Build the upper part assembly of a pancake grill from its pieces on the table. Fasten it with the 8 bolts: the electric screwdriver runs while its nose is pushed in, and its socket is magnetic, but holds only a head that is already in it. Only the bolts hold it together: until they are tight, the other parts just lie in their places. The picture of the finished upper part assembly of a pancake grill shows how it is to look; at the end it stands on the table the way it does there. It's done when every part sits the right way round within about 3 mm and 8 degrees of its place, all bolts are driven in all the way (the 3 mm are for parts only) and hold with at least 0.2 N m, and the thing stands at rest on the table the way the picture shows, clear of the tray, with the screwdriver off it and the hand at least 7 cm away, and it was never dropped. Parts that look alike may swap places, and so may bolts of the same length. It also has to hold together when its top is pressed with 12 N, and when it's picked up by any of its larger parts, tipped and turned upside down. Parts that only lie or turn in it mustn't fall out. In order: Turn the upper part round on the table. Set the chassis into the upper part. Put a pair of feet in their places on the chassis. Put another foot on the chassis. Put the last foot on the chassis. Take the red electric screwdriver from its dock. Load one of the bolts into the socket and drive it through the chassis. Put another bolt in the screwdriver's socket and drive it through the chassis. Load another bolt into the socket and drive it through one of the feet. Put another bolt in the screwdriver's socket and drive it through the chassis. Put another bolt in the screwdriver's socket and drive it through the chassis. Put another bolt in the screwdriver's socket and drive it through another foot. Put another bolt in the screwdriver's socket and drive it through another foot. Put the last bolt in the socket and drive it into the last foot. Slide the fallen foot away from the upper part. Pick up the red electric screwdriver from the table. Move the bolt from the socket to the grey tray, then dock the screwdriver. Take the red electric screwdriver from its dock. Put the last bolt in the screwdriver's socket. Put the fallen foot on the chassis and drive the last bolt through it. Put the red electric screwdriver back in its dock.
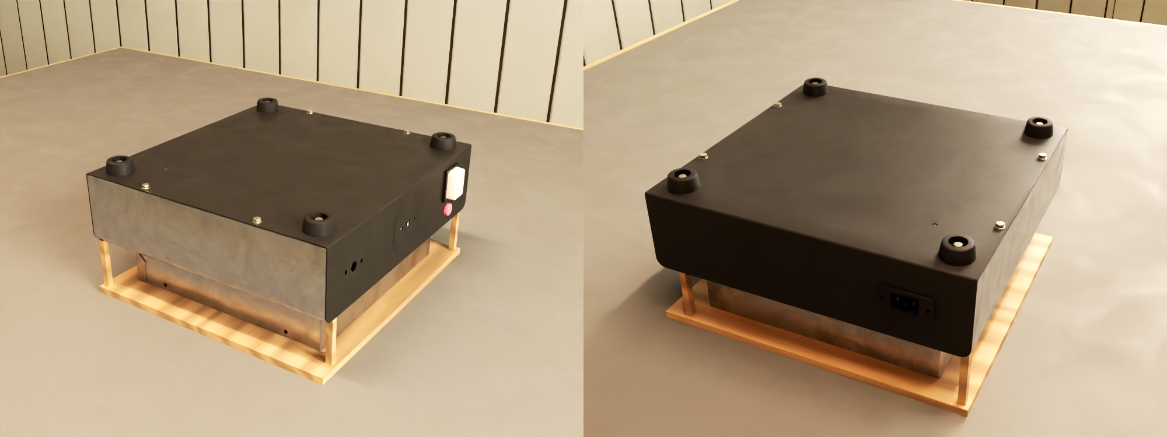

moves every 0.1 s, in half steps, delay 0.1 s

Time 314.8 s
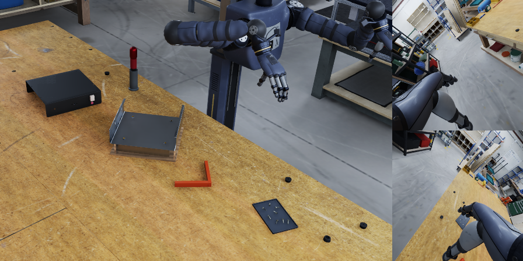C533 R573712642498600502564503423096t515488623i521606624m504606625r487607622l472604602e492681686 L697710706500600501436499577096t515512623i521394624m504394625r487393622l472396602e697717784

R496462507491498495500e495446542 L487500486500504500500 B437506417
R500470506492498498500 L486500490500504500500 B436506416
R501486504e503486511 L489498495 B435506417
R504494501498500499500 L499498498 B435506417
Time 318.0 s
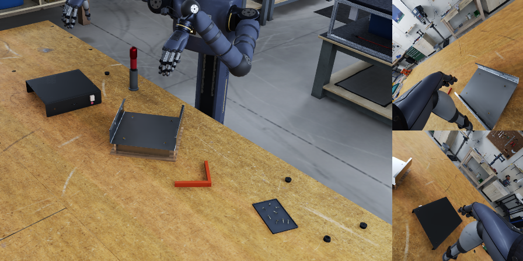C533 R386709766500600501452501412096t515488623i521606624m504606625r487607622l472604602e404669869 L491710675500600501547499588096t515512623i521394624m504394625r487393622l472396602e558718703

R513498468 L535498495
R502500486498498499500e492506490 L513500497
R499500496
Re494514500
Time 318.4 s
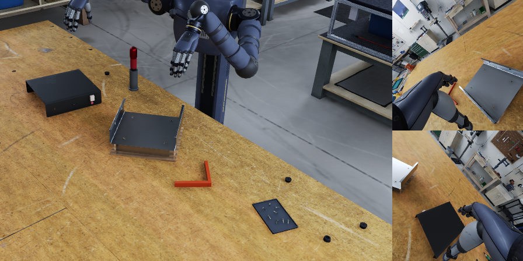C533 R389709760500600501456501410096t515488623i521606624m504606625r487607622l472604602e401668862 L498710674500600501544499590096t515512623i521394624m504394625r487393622l472396602e564720703

hold
L500500500
R499500502 L498500499
R500500500 L500500500 B500500500
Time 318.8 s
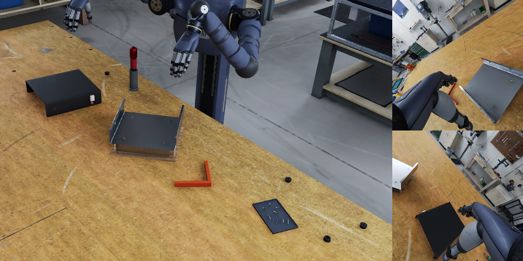C533 R389709760500600500456500410096t515488623i521606624m504606625r487607622l472604602e401670862 L498710674500600501544499590096t515512623i521394624m504394625r487393622l472396602e564719703

hold
hold
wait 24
R498500501
R493500504498500499500
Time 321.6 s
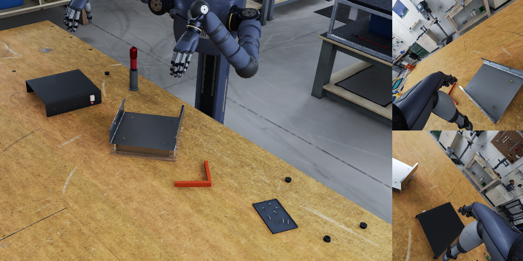C533 R389709760500600500456500410096t515488623i521606624m504606625r487607622l472604602e401670862 L498710674500600501544499590096t515512623i521394624m504394625r487393622l472396602e564719703

R483502510497502497500
R473506515495502495500
R466512518496500493500e491540516
R462518519494500490500
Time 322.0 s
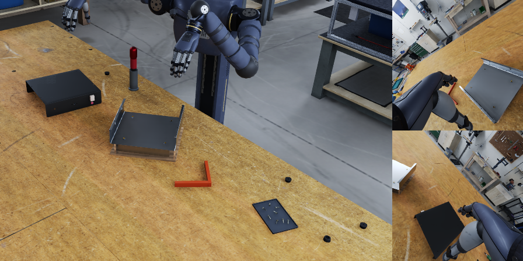C533 R385710762502600498456499410096t515488623i521606624m504606625r487607622l472604602e399675864 L498710674500600501544499590096t515512623i521394624m504394625r487393622l472396602e564719703

R462524519492500490500e488558515
R463534515493496488500
R467542507492492485500
R474550495492488485500e483588487
